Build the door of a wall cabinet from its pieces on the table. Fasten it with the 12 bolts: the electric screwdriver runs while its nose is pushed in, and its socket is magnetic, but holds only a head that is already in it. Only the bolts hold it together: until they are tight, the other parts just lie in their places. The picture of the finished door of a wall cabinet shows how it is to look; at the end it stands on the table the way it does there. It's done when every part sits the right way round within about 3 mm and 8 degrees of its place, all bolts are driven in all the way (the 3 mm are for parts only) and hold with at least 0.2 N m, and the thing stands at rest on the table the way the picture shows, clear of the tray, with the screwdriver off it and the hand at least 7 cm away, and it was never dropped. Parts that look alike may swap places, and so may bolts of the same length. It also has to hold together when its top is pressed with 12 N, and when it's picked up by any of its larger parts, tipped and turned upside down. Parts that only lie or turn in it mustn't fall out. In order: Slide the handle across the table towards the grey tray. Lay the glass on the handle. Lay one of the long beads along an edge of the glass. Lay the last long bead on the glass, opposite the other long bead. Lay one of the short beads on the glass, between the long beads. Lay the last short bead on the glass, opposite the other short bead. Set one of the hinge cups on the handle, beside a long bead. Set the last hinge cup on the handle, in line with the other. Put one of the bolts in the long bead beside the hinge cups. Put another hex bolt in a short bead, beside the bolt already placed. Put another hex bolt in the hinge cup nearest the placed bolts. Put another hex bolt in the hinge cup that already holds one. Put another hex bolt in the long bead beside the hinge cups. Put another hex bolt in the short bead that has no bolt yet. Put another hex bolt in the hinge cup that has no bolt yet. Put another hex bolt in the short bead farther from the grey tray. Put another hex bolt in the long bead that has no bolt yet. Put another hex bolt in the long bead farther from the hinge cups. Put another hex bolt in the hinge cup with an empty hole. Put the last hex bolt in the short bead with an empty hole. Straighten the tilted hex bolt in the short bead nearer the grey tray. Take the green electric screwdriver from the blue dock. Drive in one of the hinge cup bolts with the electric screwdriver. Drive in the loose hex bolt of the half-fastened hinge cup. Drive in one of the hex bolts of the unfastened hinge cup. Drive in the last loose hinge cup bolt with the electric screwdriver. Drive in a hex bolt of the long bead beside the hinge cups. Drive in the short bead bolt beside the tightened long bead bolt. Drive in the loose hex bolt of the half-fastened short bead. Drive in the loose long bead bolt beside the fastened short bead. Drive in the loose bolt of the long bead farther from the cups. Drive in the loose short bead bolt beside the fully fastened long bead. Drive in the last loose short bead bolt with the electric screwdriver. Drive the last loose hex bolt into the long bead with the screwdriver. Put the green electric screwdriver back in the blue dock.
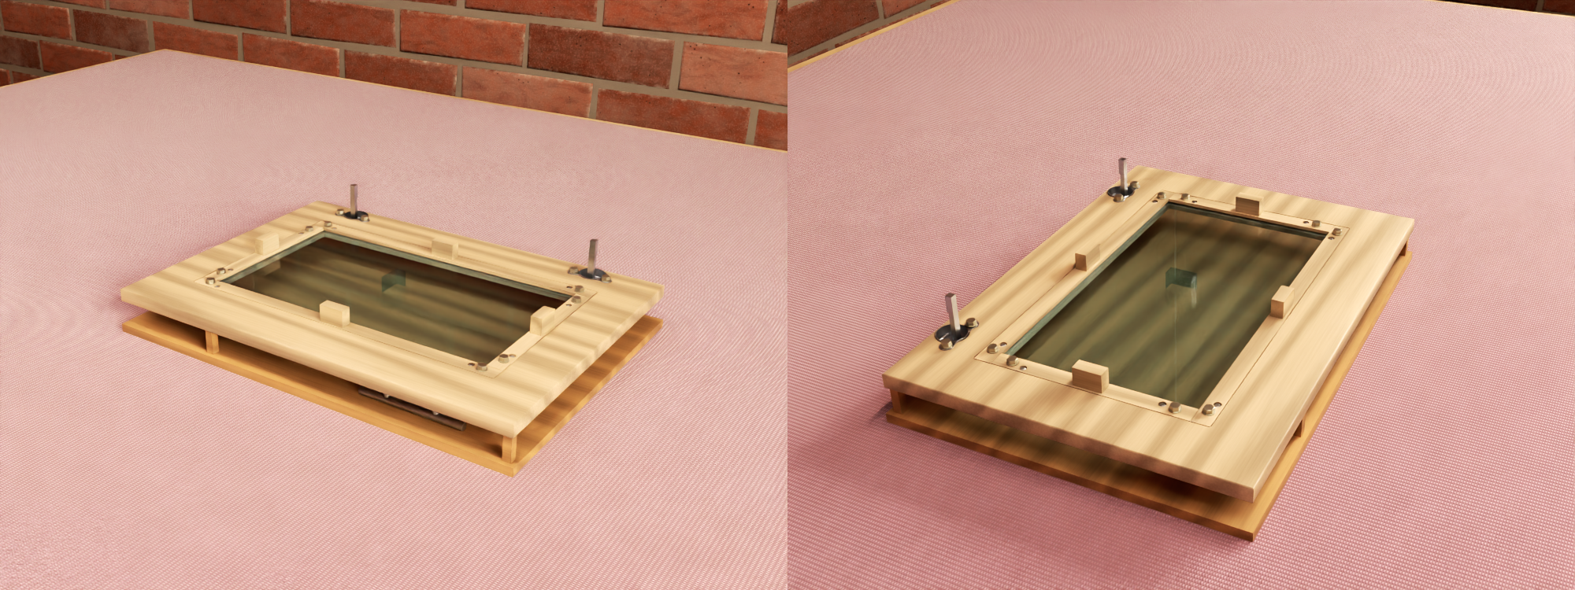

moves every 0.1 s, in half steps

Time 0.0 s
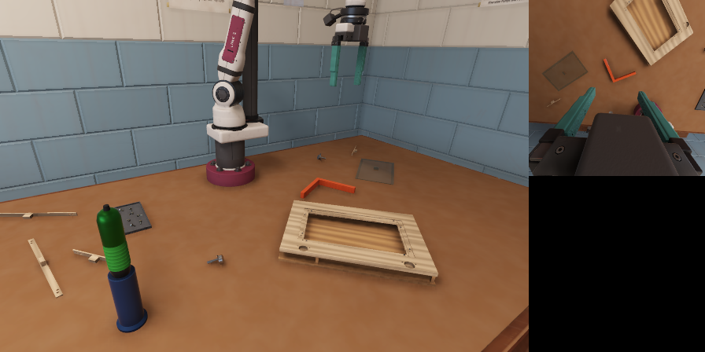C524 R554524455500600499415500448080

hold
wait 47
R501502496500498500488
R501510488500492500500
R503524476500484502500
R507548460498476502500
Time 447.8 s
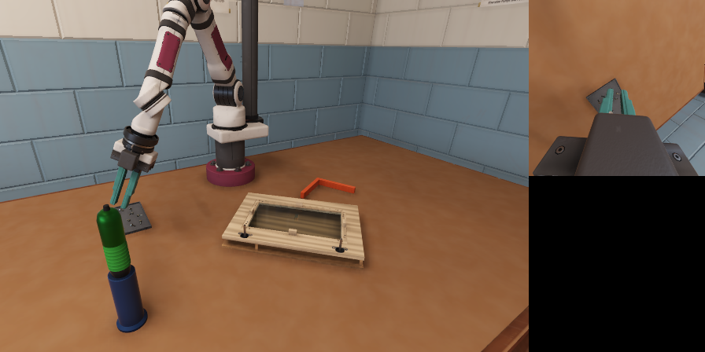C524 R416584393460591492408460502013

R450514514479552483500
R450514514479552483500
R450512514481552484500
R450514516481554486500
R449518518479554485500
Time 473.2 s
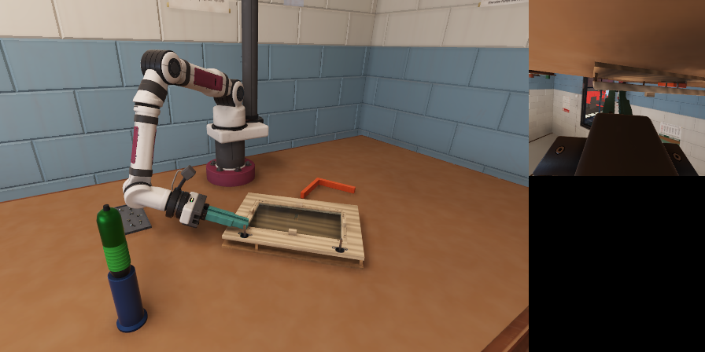C524 R490596393595533502498501600006

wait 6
R502502502500500500514
R502502502500500500505
hold
R500500500
hold
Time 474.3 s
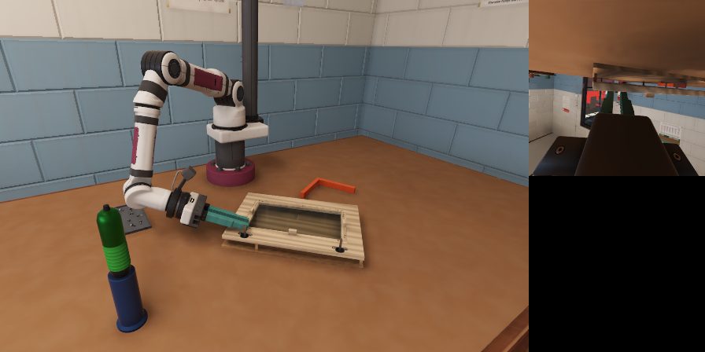C524 R490596393595532502498500600011

hold
hold
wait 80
R500494500
R498478500498498502500
R490466500489496504500
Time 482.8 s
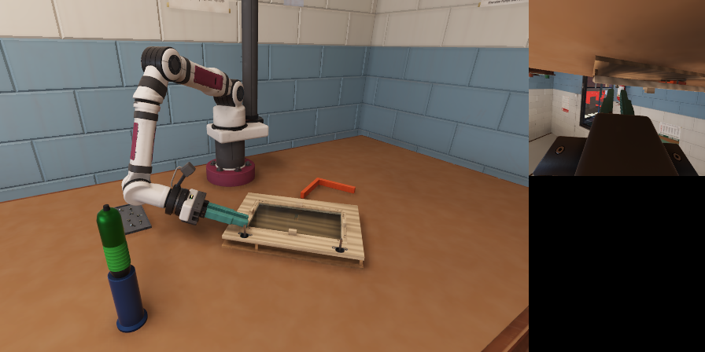C524 R489593393594533502497502600011

R478472499473490510500
R465484501462482516500
R457492501455478521500
R455496500450474522500
R455498500450472522500
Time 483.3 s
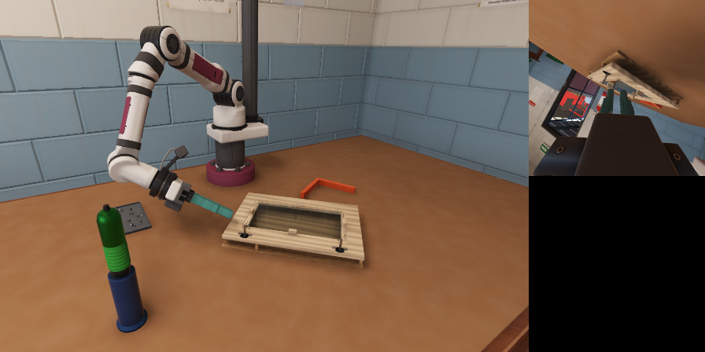C524 R479590393587550502476537590011

R454502502452470522500
R454504502454468523500
R452504502456468523500
R452504504456466523500
R452504506458462524500
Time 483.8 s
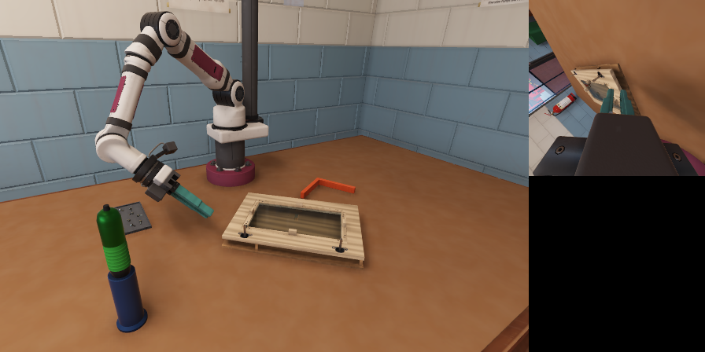C524 R467591394574567501444561556011

R450504505460460524500
R450504505462460524500
R450506505462460524500
R450508505464458523500
R451506508468454524500
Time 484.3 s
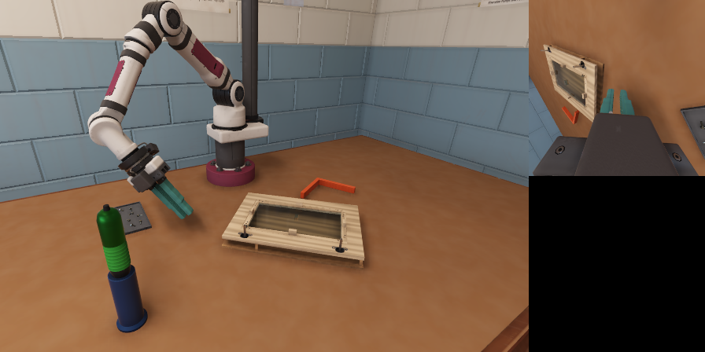C524 R453592395558582500418557508011

R451506508470454524500
R449506507471452522500
R447508509473450523500
R447510509474450523500
R447510509476450523500
